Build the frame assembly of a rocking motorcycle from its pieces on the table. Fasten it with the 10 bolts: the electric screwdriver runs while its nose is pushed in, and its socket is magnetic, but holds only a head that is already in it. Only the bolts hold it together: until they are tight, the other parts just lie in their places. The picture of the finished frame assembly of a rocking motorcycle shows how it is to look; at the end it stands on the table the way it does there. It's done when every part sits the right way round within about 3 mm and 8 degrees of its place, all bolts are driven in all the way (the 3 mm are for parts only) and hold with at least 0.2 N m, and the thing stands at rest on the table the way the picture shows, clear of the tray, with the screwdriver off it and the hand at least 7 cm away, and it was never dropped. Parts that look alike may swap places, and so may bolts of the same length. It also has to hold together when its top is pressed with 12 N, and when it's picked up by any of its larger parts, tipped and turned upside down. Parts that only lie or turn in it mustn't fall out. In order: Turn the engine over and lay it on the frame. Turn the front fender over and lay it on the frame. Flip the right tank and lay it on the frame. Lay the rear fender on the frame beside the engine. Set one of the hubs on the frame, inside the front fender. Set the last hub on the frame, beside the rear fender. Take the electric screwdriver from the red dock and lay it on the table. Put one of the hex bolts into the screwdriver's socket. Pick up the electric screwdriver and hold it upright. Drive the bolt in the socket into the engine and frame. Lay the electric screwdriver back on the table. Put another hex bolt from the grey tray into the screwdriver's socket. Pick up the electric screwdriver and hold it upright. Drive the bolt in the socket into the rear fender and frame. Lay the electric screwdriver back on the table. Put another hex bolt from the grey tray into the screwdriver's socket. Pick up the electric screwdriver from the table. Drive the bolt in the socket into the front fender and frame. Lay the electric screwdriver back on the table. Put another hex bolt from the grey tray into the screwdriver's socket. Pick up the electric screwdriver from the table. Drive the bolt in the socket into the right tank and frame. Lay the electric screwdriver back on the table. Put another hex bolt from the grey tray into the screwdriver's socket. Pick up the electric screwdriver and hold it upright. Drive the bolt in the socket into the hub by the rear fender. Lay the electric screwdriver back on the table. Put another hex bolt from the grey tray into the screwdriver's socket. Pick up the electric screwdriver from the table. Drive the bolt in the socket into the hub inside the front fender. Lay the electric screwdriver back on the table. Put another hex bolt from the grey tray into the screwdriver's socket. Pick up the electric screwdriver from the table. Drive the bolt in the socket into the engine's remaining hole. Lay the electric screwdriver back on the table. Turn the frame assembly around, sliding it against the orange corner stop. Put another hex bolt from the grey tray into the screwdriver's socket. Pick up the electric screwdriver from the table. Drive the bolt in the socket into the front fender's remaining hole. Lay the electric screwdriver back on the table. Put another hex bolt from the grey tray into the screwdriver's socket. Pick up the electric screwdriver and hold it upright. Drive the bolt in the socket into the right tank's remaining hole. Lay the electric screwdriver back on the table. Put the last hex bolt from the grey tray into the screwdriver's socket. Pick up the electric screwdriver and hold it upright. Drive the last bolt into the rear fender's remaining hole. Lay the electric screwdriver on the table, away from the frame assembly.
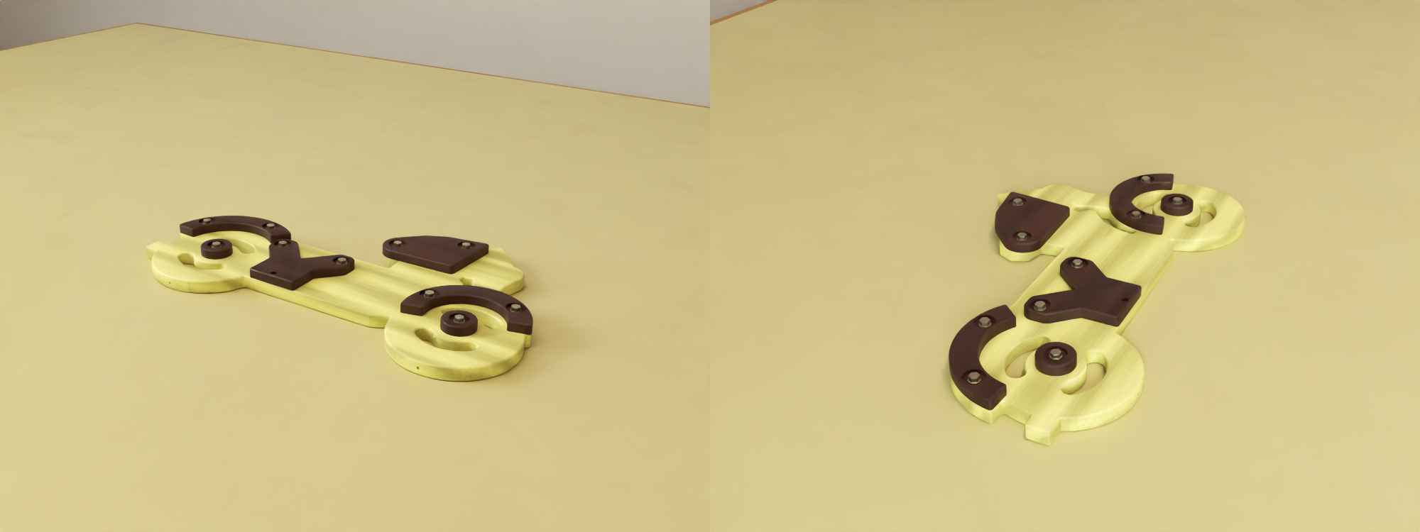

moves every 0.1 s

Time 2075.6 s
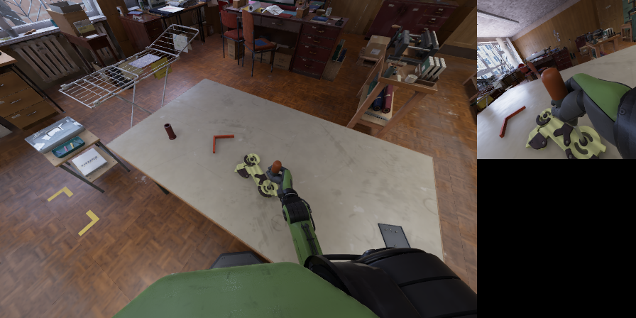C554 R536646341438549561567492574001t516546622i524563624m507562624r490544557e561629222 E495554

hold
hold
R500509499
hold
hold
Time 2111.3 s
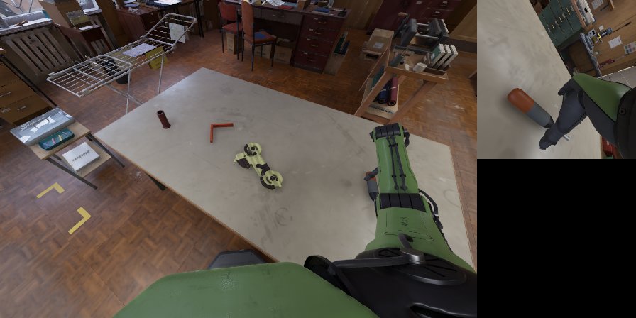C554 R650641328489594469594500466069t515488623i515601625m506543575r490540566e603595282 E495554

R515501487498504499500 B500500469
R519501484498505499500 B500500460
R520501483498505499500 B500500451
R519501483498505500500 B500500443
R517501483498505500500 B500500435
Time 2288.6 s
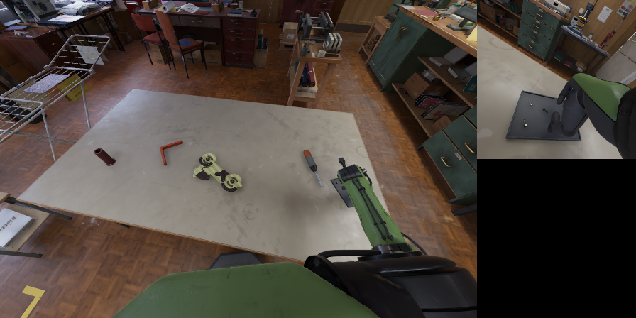C554 R635670333507599515599494489010t517528606i518561607m506543573r490541565e599612256 E495554

R500502500500500500500m500500497r500500497
Rt501503499m500500497r500500497
Rt500502501i499504502m500500502r500500503
Rt500501501m500500502
hold
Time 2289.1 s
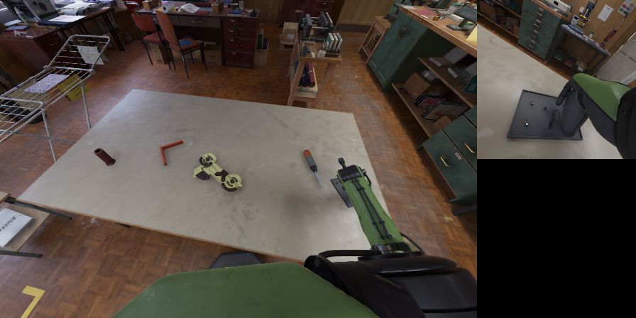C554 R635670333507599515599495489005t517532606i518561607m506543572r490540565e599612256 E495554

Rm500500502
hold
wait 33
R500502502500500501500
R500507506500501502500
R500512509501501503500
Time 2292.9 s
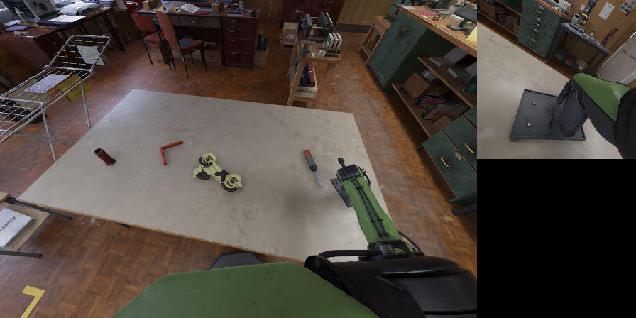C554 R635672335505599515599497488006t517532606i518562608m506543574r490541566e598612258 E495554

R501515508501500503500
R500514505
R500509502500500502500
R500505500
hold
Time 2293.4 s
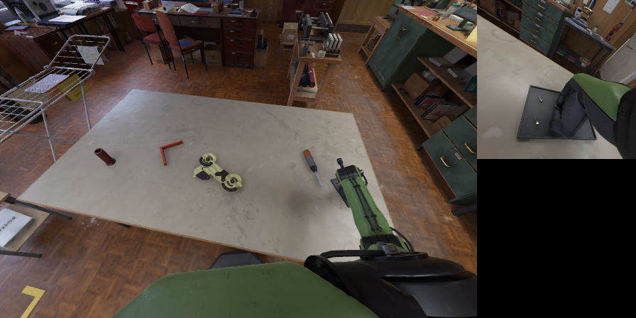C554 R636677337502599516599500488006t517532606i518562607m506543574r490541566e596614261 E495554

hold
Rt500502501i500498501
Rt500501500i500499500
R500502499500500500500t501504499i501496499m500500498r500500498
Rt501506497i501494497m500500497r500500497
Rt501505498i501495498m500500497
Rt500504499i500497499m500500497r500500497
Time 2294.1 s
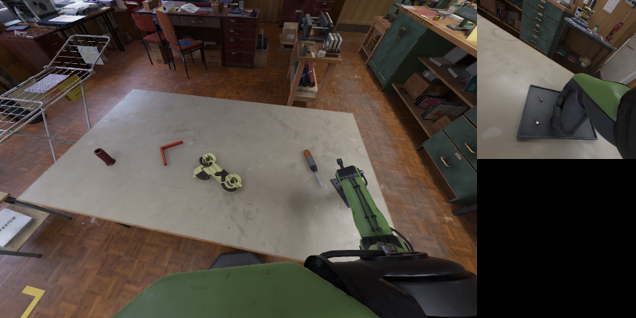C554 R635677337502599516599500488000t518538603i519556605m506543570r490541563e596614261 E495554

Ri500498500m500500497r500500497
Rt500502500m500500497
Rt500502500i500498500m500500497r500501497
Rt500503500i500498500m500500497
Ri500497500m500500497r500501497
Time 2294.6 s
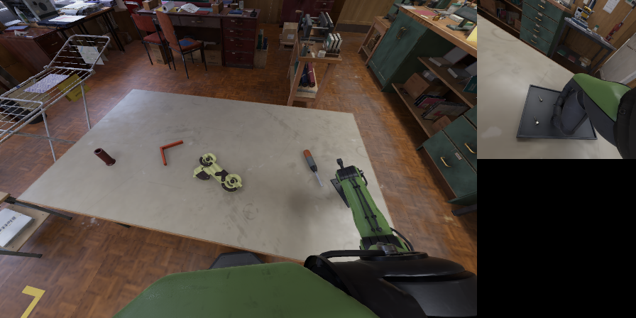C554 R635677337502599516599500488000t518540604i519554606m507543566r490542559e596614261 E495554

Rt500503499m500501498
Rt500503499i500496499m500501498r500501498
Rt501504499
Ri501496498m500501499r500501499
hold
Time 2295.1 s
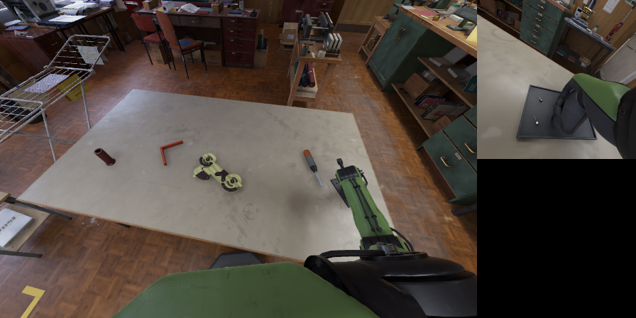C554 R635677337502599516599500488000t518541605i519554607m507545563r490543556e596614261 E495554

Rt500504498
R500500500
R500496500t500503499i500496499
R500491500500500499500i500497499
R499483500500500498500
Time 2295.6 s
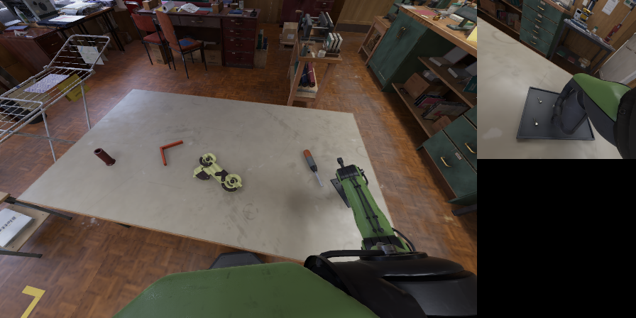C554 R635675337503599516599499488000t518541605i519554607m507545563r490543556e596613260 E495554

R499478499499500497500
R500477500499500497500t500502499
R500480501499500497500
R500487501r500500501
R500495500m500500501
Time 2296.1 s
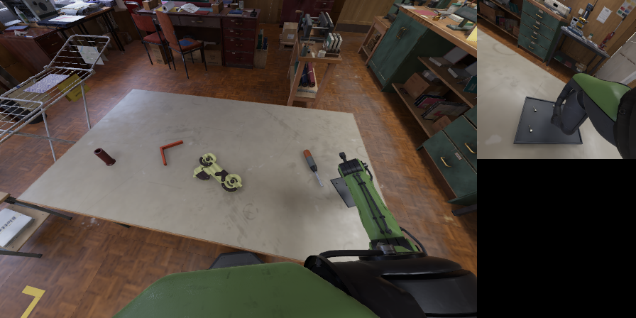C554 R635665337507599515599494488000t518541605i519554607m507545563r490543556e599611259 E495554

hold
hold
hold
hold
Rr500499500
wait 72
Rt501501500
hold
Rt501502499i501497498
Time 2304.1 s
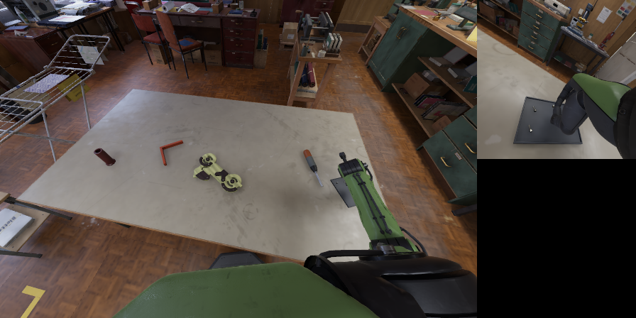C554 R635665337507599515599494488000t518540606i519554607m507545564r490542557e599611259 E495554

hold
Rt500503499
hold
hold
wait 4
R501500498
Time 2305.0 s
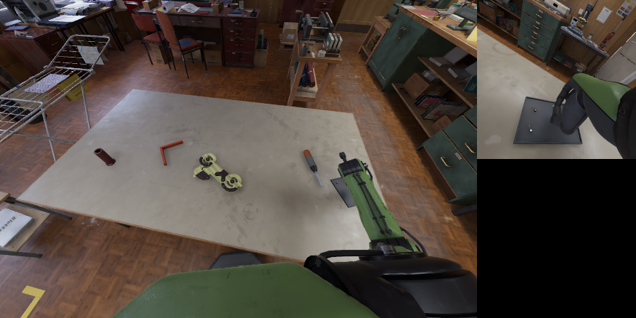C554 R635665337507599515599494488000t519541606i519554607m507545564r490542557e599611259 E495554

R503501489500501498500
R506501477500502496500
R508502464500504494500
R509501456500504493500
R507500452500504493500
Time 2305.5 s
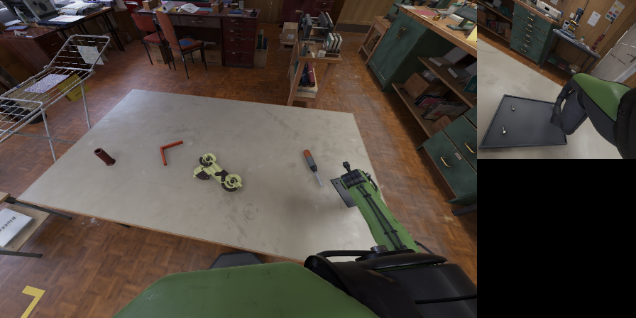C554 R639666323516598514598487484000t519541606i519554607m507545564r490542557e605608247 E495554

R505498453500503493500
R502498460500502494500
R500498468500501496500
R499499483
R499500494
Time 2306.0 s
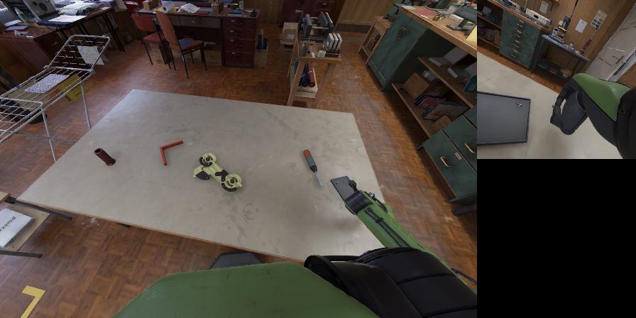C554 R640665305525596515596478481000t518541606i519554607m507545564r490542557e612600234 E495554

R500500500
hold
hold
hold
hold
R499499503 B500500508
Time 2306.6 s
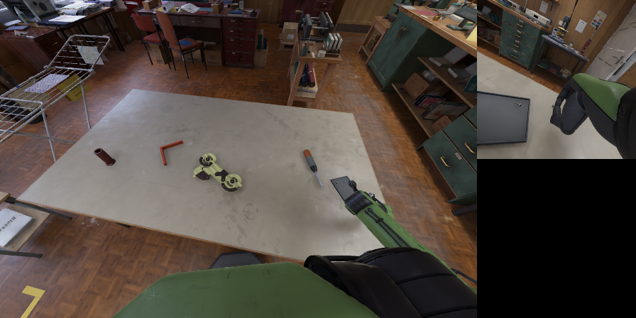C554 R640665305525596514596478481000t518541606i519554607m507545564r490542557e612600234 E495554

R495498509500498501500 B500500523
R489496520500496503500 B500500541
R483494528500493504500 B500500555
R482494528500493504500 B500500565
R485495523500494503500 B500500570
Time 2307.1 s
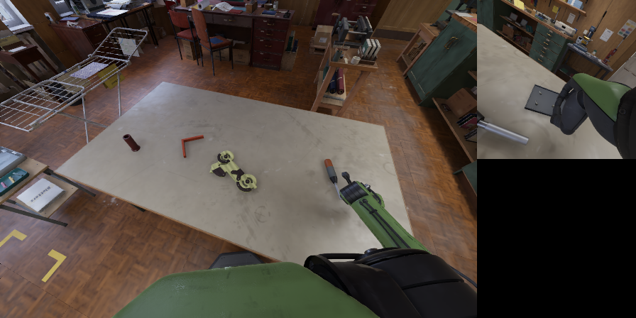C554 R634663316518597516598483490000t518541606i519554607m507545564r490542557e610604235 E495554

R489497515500496502500 B500500569
R495499505500498501500 B500500562
R502501496500501499500 B500500551
R509503486500503498500 B500500537
R514504478500506497500 B500500519
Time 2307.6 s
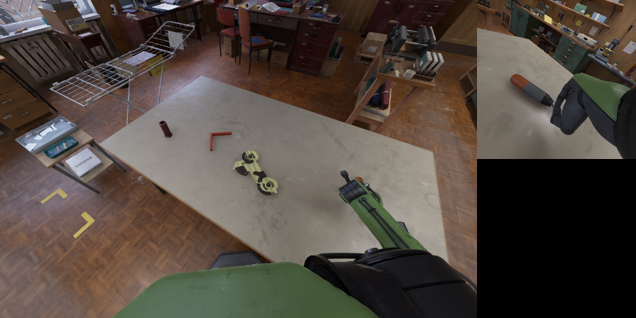C554 R634663315519597516598483490000t518541606i519554607m507545564r490542557e609604238 E495554

R517505472500507496500
R517505472500507496500
R512504480500505497500
R506502489
R502500496500501499500
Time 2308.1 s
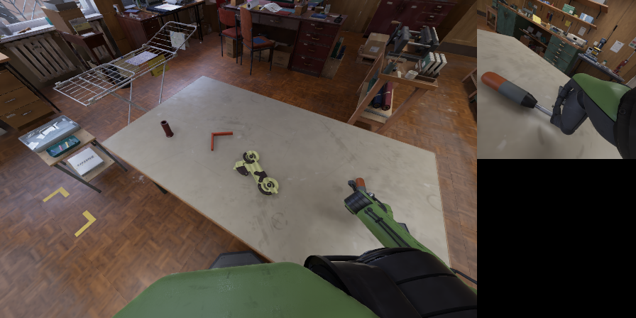C554 R640665305525596514596478481000t518541606i519554607m507545564r490542557e612600234 E495554

hold
hold
hold
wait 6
R499501494
R498502486501500499500
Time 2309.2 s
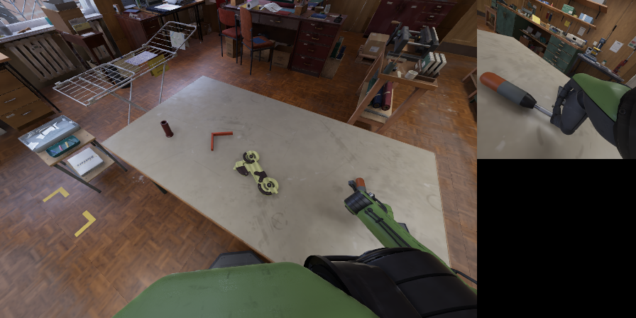C554 R640665304525596514596478481000t518541606i519554607m507545564r490542557e612600233 E495554

R497505477501501500500
R495509471502502500500
R495514471502502502500
R496518476502502503500
R498517488502503503500
